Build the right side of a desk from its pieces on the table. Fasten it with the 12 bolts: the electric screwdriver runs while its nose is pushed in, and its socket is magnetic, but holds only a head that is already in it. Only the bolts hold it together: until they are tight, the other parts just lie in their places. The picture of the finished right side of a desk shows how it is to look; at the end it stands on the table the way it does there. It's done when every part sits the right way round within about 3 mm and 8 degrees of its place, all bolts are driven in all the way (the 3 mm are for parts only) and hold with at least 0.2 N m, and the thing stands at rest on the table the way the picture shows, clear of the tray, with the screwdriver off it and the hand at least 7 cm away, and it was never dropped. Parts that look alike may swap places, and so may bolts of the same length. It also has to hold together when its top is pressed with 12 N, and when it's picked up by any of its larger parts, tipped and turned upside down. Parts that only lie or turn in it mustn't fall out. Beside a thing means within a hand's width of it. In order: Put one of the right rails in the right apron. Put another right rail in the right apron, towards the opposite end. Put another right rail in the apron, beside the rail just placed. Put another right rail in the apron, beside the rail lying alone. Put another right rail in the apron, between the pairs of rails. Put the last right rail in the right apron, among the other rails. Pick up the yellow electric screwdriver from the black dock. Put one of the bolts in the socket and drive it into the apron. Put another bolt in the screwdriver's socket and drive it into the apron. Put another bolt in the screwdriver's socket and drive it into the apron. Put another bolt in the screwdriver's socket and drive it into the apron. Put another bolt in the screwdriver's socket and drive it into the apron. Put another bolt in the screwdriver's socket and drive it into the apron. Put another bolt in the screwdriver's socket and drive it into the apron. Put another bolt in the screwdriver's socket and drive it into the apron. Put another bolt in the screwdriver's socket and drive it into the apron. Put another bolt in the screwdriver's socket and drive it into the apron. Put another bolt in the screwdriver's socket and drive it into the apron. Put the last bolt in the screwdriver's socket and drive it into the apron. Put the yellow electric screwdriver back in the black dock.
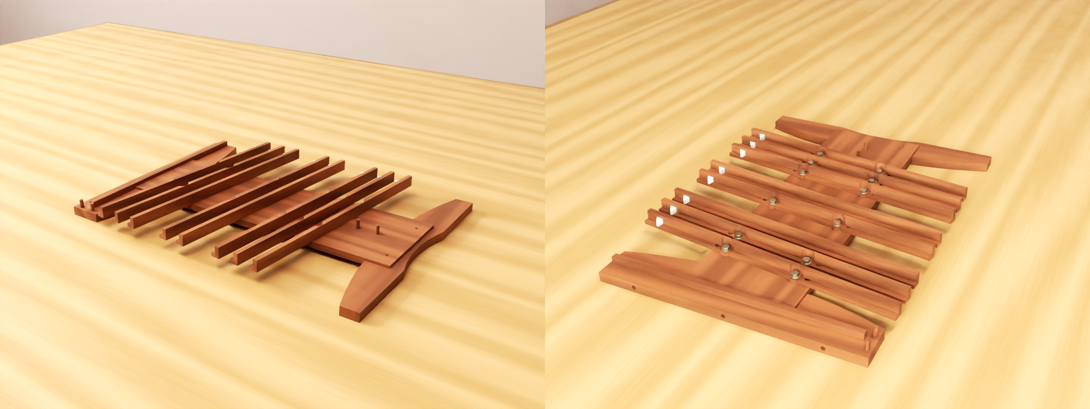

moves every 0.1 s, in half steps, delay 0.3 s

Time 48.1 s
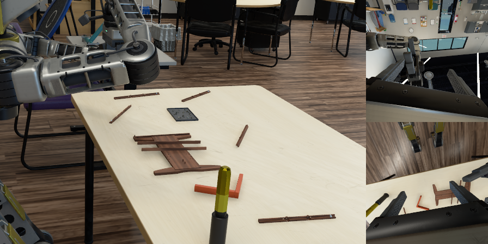C520 R459596602499600499464501593110e480572541 L460590627544477413582471549110e372605710

L462580501563530470500e516466503
L471582518561528474500
L479582533561526479500e514466502
L487580546561524480500
L493572556560520482500
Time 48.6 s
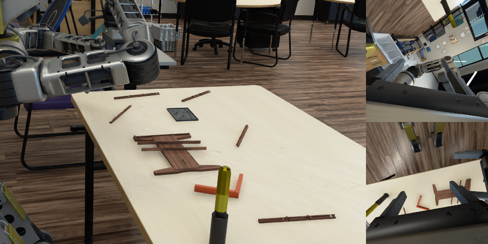C520 R459596602499600499464501593110e480571541 L447608621514521403572431495110e377597711

L498564565558516486500e508468501
L500556570557516490500
L502548572554516491500e510470498
L500542572551514493500
L499534569549512497500e512474497
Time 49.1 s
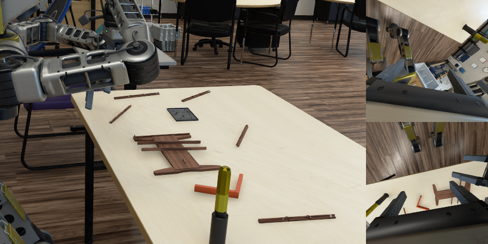C520 R459596602499600499464501593110e480572541 L443628633503568427554437444110e380590711

L500528565546512498500
L503520564542510498500
L504512561538508499500e511478496
L503506554533506499500
L504502545529504499500
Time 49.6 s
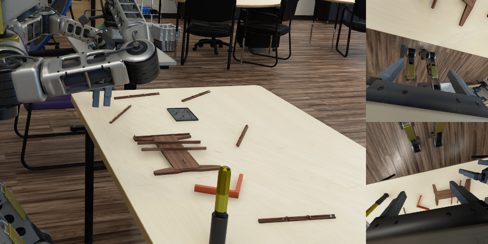C520 R459596602499600499464501593110e480571541 L443639652500594466542469415110e383583711

L504502537522504499500
L503500529518502499500e503486497
L500498520512502498500
L502498512507500499500
hold
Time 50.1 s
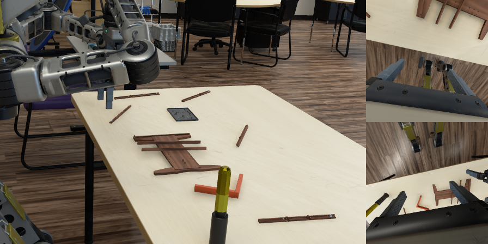C520 R459596602499600499464501593110e480571541 L444641666500600494537494407110e385579710

hold
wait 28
L495500502
L486504507
L468508519
L445514533
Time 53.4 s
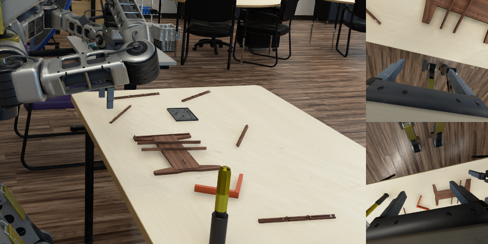C520 R459596602499600499464501593110e480572541 L444641669500600500536500407110e385578710

L425518544
L413518550
L408518552499500502500
L404520552
L404524552
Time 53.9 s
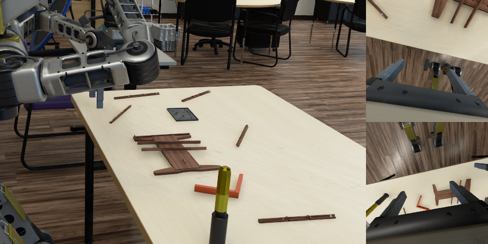C520 R459596602499600499464501593110e480572541 L433643675501600500536500407110e371581712

L407524554
L410522553e389534448
L411524551
L414524548
L420520544e428518439
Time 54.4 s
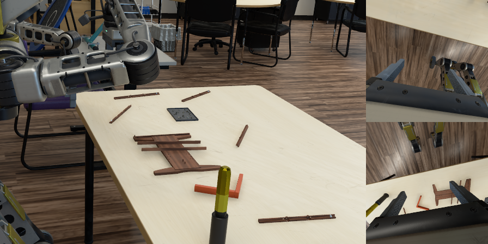C520 R459596602499600499464501593110e480572541 L408649689500600499536499407110e337590706

L435516535
L456510527
L475506518
L491502507
hold
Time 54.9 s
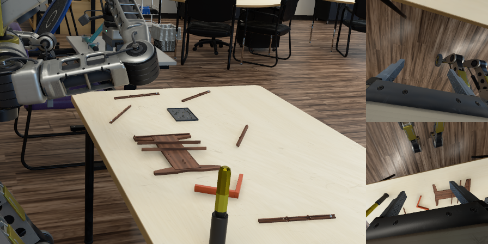C520 R459596602499600499464501593110e480572541 L386655701500600499536499407110e315596689

hold
L500500500
hold
L502500501 B500500497
R502500494500502500500 L507500499500502500500 B499500490
R504500486500504500500 L518500499500506500500 B499500480
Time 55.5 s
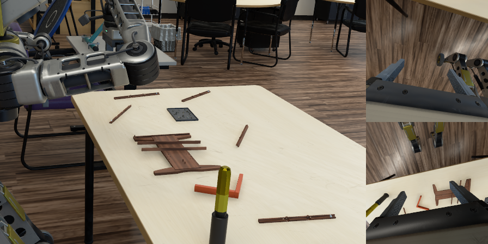C520 R459596602499600499464501593110e480572541 L383655703500600499536500407110e313596687

R504500480500506500500 L529500497500508500500 B498500469
R504500476500508500500 L537500494500508500500 B498500459
R503500473500510500500 L538500492500508500500 B497500451
R502500475500508500500 L534500493500508500500 B497500443
R501500477500508500500 L530500491500508500500 B497500436
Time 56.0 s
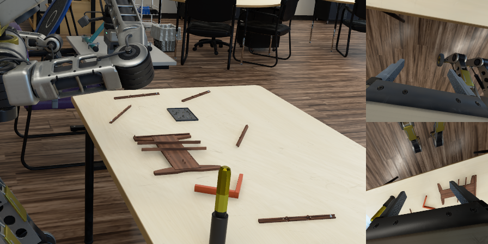C520 R460596593499600499474501597110e478572533 L395655702500600500525500403110e321595693

R501500478500508500500 L528500490500506500500 B496500430
R499500482500506500500 L524500489500506500500 B496501426
R496500485500504500500 L519498491500506500500 B495501422
R496500489499504502500 L514500493500504500500 B495500420
R498500490 L510500491 B496500419
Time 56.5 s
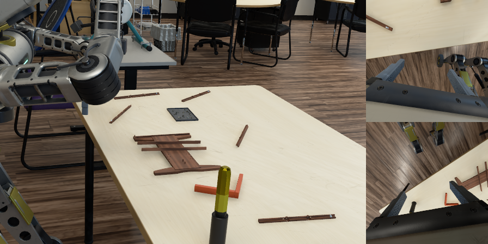C520 R458596566499600499505501600110e461573505 L429656690499600500495500400110e356594707

R499500493500502500500 L505500493501502498500 B496500420
R500500500 B496501422
R500500504 L496500505500500500500 B496500425
R504500506500498500500 L494498508500498500500 B496500430
R506500507500496500500 L493500512500496500500 B496500435
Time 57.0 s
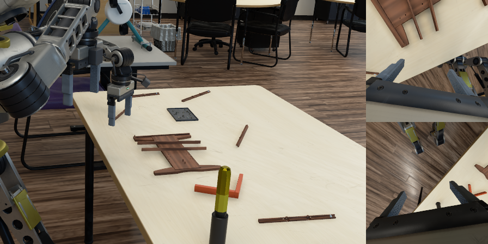C520 R446596540499600500537501593110e431574480 L459656666499600500463500407110e396593707

R506500511500494500500 L489500515500496500500 B497500442
R509500515500494500500 L487500520500494500500 B497500450
R513500514500494500500 L485500524500494500500 B498500459
R514500517500492500500 L484500528500492500500e462512508 B498500468
R517500520500492500500 L483500530500492500500 B499500478
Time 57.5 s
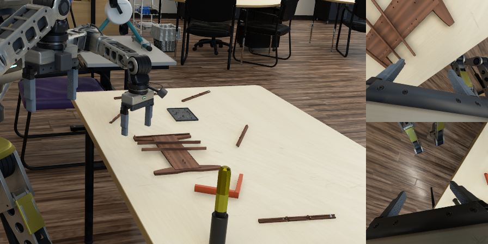C520 R434596525499600500556501583110e403573470 L474655646499600500444500417110e423593698

R519500521500492500500 L482500532500492500500 B499500489
R518498519500492500500 L479500533500492500500 B502500496
R514500517498492499500 L484500528500492500500 B508500497
L492500514 B516500493
L500502500 B525500489
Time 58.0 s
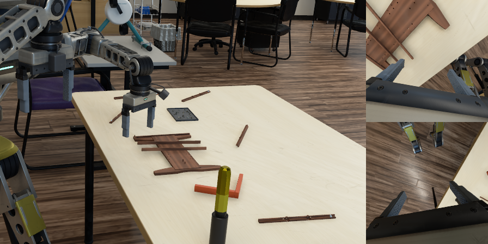C520 R432596525499600500557501582110e395573472 L474655645499600500442500418110e424595695

R499500493502502501500 L506500492500502500500 B534500486
R497500492502504501500 L509500489 B542500483
R497502492 L509500489500502500500 B549499480
R494502493500502500500 L507502488500504500500 B555499477
R494500493500502500500 L505500489 B560498475
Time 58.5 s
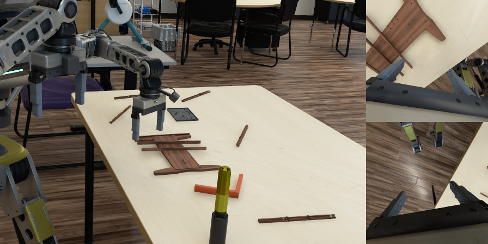C520 R442596517499600500559501581110e402573467 L485655636500600500441500419110e431595688

R496500494500502500500 L504500491 B564498473
R497500497500502500500 L503500493500502500500 B567498472
R497500497 L504500495 B570498471
L503500497 B571498471
L502500496 B570498471
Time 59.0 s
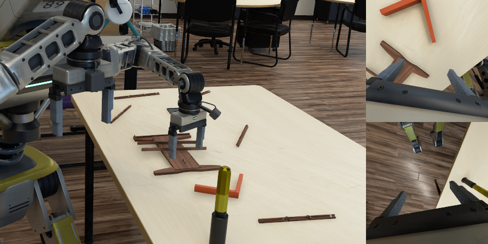C520 R460596491499600500567501574110e415573446 L517655604500600500432500426110e469594664

R500500500500502500500 L501500498 B569499471
R499500502 B567499472
R502500501500500500500 L499500502e497508501 B563498473
Re500496500 L497500503 B558498475
R499498502500498500500 L495498507e492504503 B553499478
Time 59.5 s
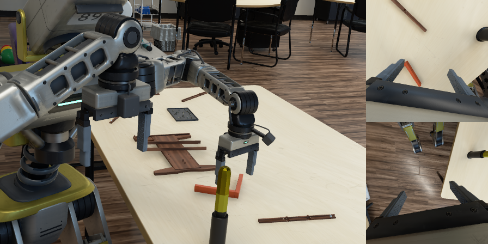C520 R479596459499600500576501565110e430573419 L550655565500600500424500435110e509594630

R503500503500498500500 L498500510500498500500 B547499481
R507502505 L497502512 B540499483
R505498504500498500500 L496498509500498500500 B532500486
R504498506500496500500 L495498511500496500500 B524500490
R506500507 L496500514 B515500494
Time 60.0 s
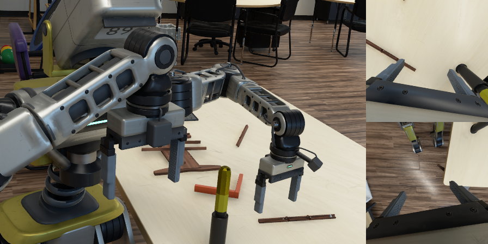C520 R493596433499600500580501559110e440573397 L571656534499600500420500441110e536595600

R507500505498496499500 L496500515500496500500 B507500497
R507498505 L496500514
R506498507500498500500 L497500512
R506500502500498500500 L497500507500498500500
hold
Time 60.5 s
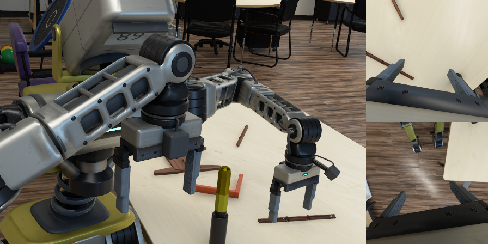C520 R499596426499600500580501560110e446573389 L576655526499600501420500440110e543595589

R500500500 L500500500
hold
hold
hold
hold
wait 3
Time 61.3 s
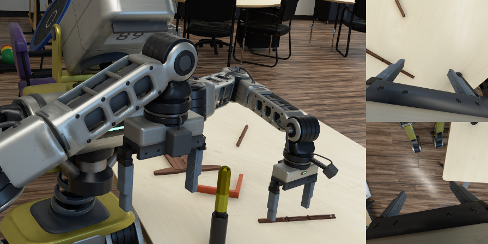C520 R499596426499600500580501560110e447572389 L576655528499600501420500440110e541595590

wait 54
L500500500500500500460
L510502498500498500460
L521502496500494500468
L541504490500486500500
L559506484500478500500
L578508481500474500500
L590508478501470498500
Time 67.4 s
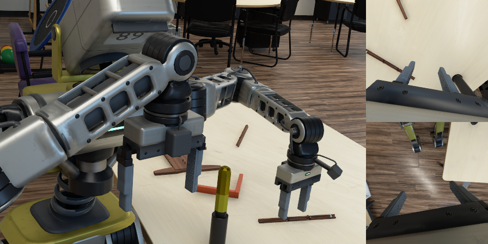C520 R499596426499600500580501560110e447572389 L579656527499600501422500437060e543595590

L595508477501470498500
L596508478500470500500
L597508476498468499500
L598510475499468497500
L594512475501470498500
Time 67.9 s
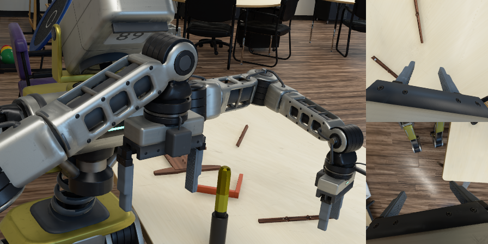C520 R499596426499600500580501560110e447572389 L602658522499600501441500419060e558593580

L584514477501472498500
L565520485501478498500
L546524489501486498500
L525522493501492498500
L510514498
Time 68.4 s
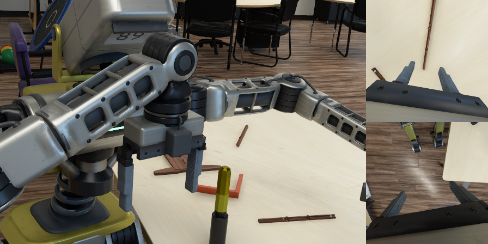C520 R499596426499600500580501560110e447572389 L626661515499600500466500406060e572590563

L502508501
hold
hold
hold
hold
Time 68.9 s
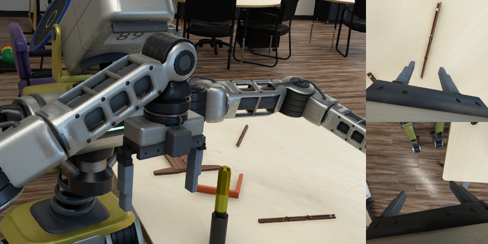C520 R499596426499600500580501560110e447572389 L631665514500600501471500404060e576590556

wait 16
L500500500500500500460
L501504498500500500460
L505510498498500499466
L511520496
L517532496500500500500e513500471
L517542496
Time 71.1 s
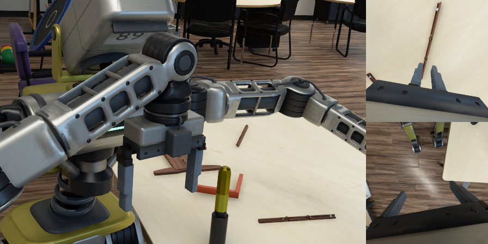C520 R499596426499600500580501560110e447572389 L631666514500600500470500404018e576590556

L515544496
L512538498
L507528499
L503520499
L501512498
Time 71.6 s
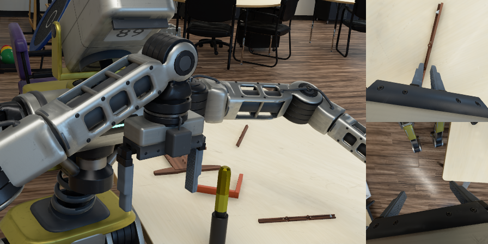C520 R499596426499600500580501560110e446572389 L635675513499600500470500404018e579592549

hold
L502502501
L501500503500500500482
L500502500
L500502500
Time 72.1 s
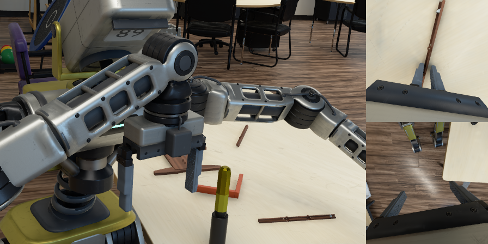C520 R499596426499600500580501560110e446572389 L635679513500600500470500404018e580594546

hold
hold
hold
hold
L500504500
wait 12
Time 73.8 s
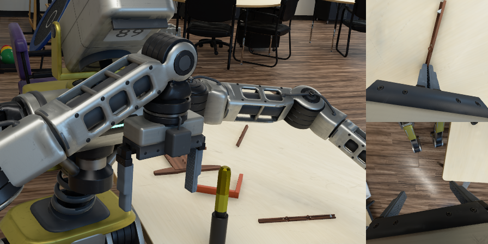C520 R499596426499600500580501560110e446572389 L636679513500600500470500404003e580594546

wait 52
L500502500
L500494500
L500484500
L501464498
L499450497
L498454499
L500468500
L502484501
hold
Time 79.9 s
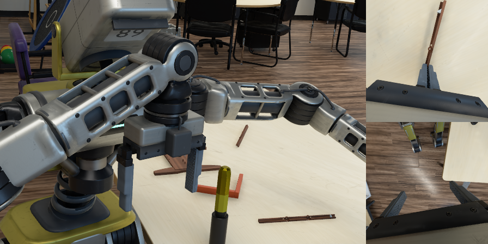C520 R499596426499600500580501560110e446572389 L636673513500600500470500404003e579592549

L500500500
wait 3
B497500500
B491500500
B484500500
B478500500
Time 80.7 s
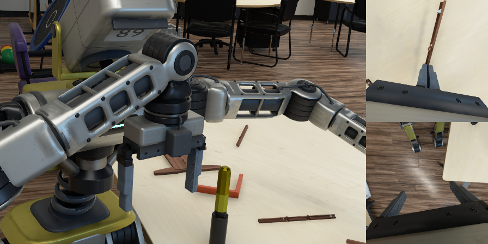C520 R499596426499600500580501560110e446572389 L636668513500600500470500404003e578591550

B472500500
B466500500
B460500500
B455500500
B450500501
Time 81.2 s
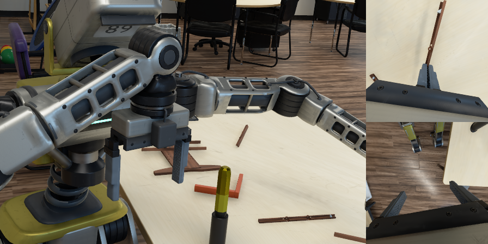C520 R493596435499600500580501560110e441572396 L629668522500600500470500404003e573591558

B446500501
B441500500
B438500500
B434500500
B432500500
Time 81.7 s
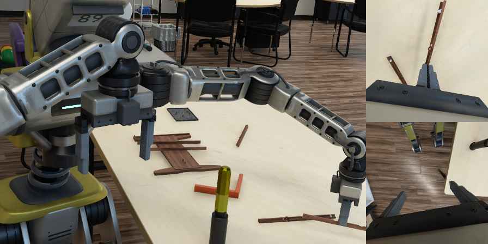C520 R479596454499600500580501561110e426572417 L615668541500600500471500404003e558591578

B430500500
B428500501
B427500501
B426500500
B426500500
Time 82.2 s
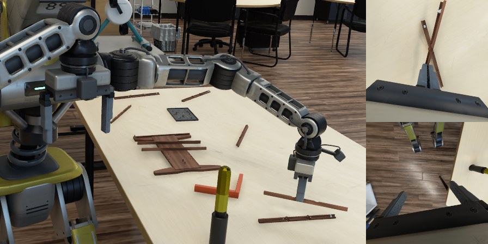C520 R455596486499600500580501561110e404572445 L591668572500600500471500404003e536591607

B427500500
B429500500
B431500500
B433500501
L499500502 B435500501
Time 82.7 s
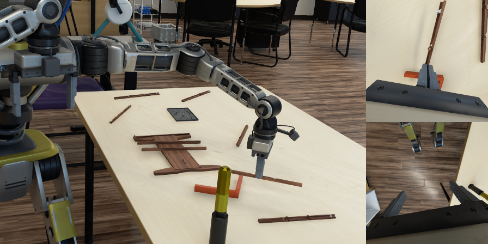C520 R431596518499600500579501561110e381572477 L567668605500600500471500404003e512591639

B438500500
L501500498 B442500500
B447500500
B452500500
B457500500
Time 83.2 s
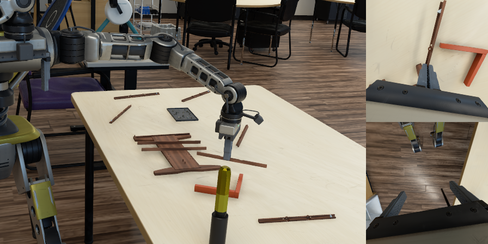C520 R410596546499600500579501561110e359572506 L546668633500600500471500404003e490591668

B462500500
B468500500
B474500500
B480500501
B486500501
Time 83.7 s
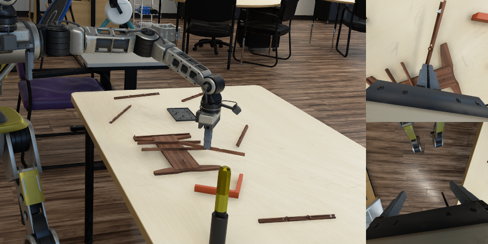C520 R396596564499600500579501561110e344572526 L532668651500600500471500404003e475591688

B493500500
B499500501
R504502500 L499500506 B502500507
R509500504500496500500 L498500519500498500500 B504500515
R513500510500494500500 L496500535498494499500 B505500523
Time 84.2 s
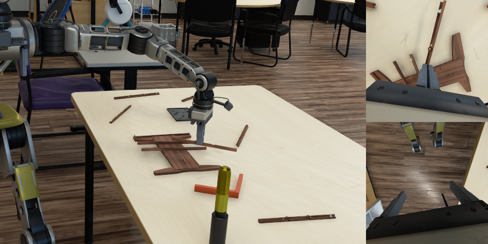C520 R390596571499600500579501561110e338572534 L526668659500600500471500404003e469591696

R517500512500494500500 L495502541500492500500 B507500531
R517500512500494500500 L494502543500492500500 B509500539
R517500512500492500500 L493500543500494500500 B511500546
R516500513500492500500 L491500542500494500500 B512501552
R514500513500494500500 L488500538499494502500 B514501558
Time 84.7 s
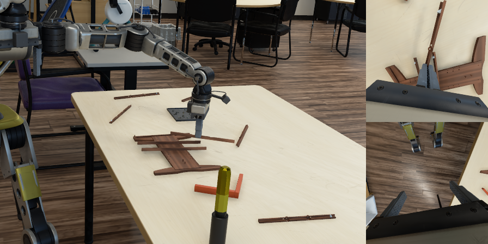C520 R401596575499600500572501570110e349572533 L525668678500600500483500401003e465590706

R513500514500494500500 L487500536499494502500 B515501564
R510500511500494500500 L487500531500494500500 B516501569
R509500510 L486500527500494500500 B517501573
R506500511500496500500 L487500525500496500500 B519501577
R507500509500496500500 L487500520500496500500 B519501580
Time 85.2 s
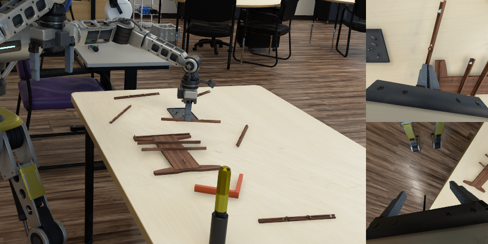C520 R423596586498600500549501587110e381571534 L514668719500600500510500401003e449590729

R505500509500496500500 L488500517 B520502582
R501500507 L490500513500498500500 B520502583
R502500505 L492500508 B520502584
L495500502 B520501584
R499498502501498498500 B519501583
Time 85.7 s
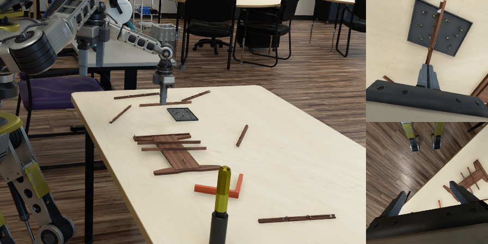C520 R445596607499600499518501598110e420571544 L488668762500600499542499409003e423590750

R499500497 L501500498 B519501581
R499500497500502500500 L506500496 B519502578
R500500496 L511500494 B518502574
R501500494500502500500 L516502494500502500500 B517501570
R500500489500504500500 L518500493502504501500 B516501566
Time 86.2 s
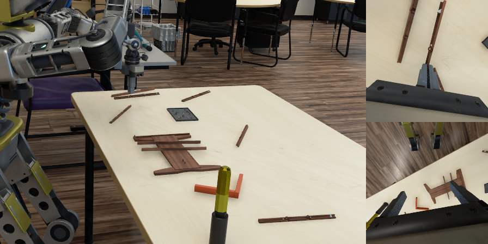C520 R459596631500600499486501599110e455571564 L451668792500600499568499427003e394590760

R501500487500504500500 L521498492502504501500 B514501561
R503500488500504500500 L527500494500504500500 B513501555
R502500486500504500500 L529500493498504499500 B511500549
R503500482500506500500 L534500493500506500500 B510500542
R503500482500506500500 L538500492500506500500 B508500534
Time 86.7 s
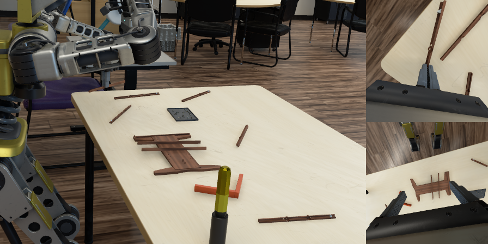C520 R466596651499600499465501594110e479571586 L423668807500600500583500444003e372590763

R505500483500506500500 L540500493500506500500 B506500526
R506500481500508500500 L542500494500508500500 B504500519
R504500480500508500500 L542498494502508501500 B503500511
R506500481500506500500 L544498493500506500500 B504500504
R506500481500506500500 L543500492500506500500 B513500500
